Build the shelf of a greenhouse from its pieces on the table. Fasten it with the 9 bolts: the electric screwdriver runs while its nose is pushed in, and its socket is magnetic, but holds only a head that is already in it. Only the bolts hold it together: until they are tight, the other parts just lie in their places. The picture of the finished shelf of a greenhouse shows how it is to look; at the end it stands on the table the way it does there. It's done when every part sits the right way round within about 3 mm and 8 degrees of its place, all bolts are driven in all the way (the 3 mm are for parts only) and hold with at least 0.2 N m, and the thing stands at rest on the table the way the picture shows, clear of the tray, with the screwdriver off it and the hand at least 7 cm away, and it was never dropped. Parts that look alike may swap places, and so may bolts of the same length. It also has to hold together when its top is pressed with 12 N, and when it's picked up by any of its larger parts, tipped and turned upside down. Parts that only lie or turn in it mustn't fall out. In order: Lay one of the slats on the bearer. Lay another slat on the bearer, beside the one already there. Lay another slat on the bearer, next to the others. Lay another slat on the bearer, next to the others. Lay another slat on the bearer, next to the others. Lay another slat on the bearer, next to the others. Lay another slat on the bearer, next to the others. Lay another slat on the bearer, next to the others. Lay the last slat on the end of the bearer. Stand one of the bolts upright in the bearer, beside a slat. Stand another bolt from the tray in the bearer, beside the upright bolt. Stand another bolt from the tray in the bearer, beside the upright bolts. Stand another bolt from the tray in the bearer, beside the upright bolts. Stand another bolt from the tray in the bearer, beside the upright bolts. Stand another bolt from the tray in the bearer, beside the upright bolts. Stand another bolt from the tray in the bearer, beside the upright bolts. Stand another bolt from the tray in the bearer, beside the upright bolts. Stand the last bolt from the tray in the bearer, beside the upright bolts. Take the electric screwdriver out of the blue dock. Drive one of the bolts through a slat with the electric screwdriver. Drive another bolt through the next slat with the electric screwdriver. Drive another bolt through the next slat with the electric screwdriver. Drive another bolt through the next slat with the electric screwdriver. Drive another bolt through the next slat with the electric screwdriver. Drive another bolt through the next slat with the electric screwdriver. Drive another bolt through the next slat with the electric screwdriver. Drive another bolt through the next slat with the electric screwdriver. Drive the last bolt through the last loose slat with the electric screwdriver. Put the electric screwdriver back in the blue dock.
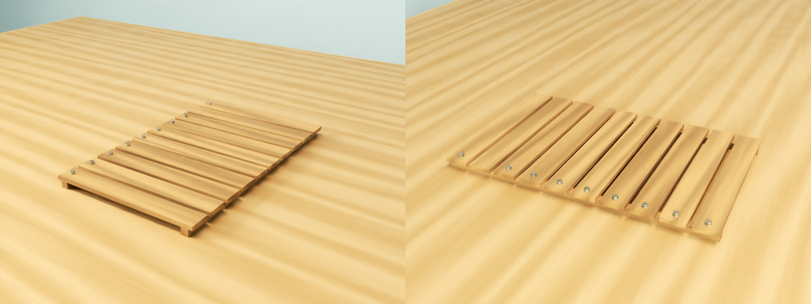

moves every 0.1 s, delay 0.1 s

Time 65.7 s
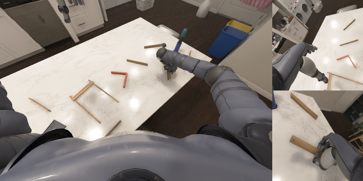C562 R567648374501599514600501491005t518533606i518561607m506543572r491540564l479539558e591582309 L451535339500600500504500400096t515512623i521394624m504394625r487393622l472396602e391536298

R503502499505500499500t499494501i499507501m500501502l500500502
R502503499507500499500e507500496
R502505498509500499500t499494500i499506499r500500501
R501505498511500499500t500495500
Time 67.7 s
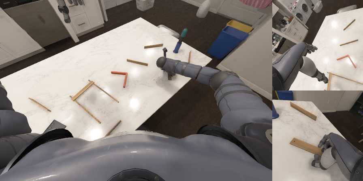C562 R569652374503593537600501491013t518527606i517567607m506544573r490540565l479539559e596585305 L451535339500600500504500400096t515512623i521394624m504394625r487393622l472396602e391536298

Rt500504499i500496499m500500497r500500497l501500497
Rt500505499m500500497l500500498
Ri500495499m500500497r500500497l500500498
Rm500500497l500500498
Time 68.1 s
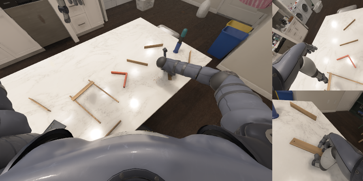C562 R569652374503593537600501491012t518528606i518566607m506544569r490540561l479539555e596585305 L451535339500600500504500400096t515512623i521394624m504394625r487393622l472396602e391536298

Rm500500497r500501497l500501498
Ri501495498m500500497l500501498
Rm500500497r500501498
R501499500m500501498r500501498l500501499
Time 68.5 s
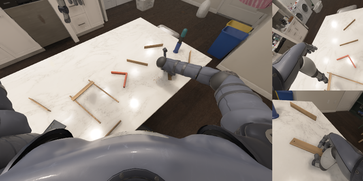C562 R569651374503593537600501491012t518528606i517565607m506544565r490541558l478540553e596585305 L451535339500600500504500400096t515512623i521394624m504394625r487393622l472396602e391536298

R501495500m500501498l500501499
R501487500r500501499l500501499
R501478500r500502499
R500470500t500506498i501494498e507485503
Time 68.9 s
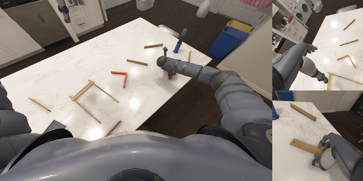C562 R569649374503593537600500491012t518528606i518565607m506545563r490542556l478541551e596584305 L451535339500600500504500400096t515512623i521394624m504394625r487393622l472396602e391536298

R500469500
R500477500
R500488499
R500495500
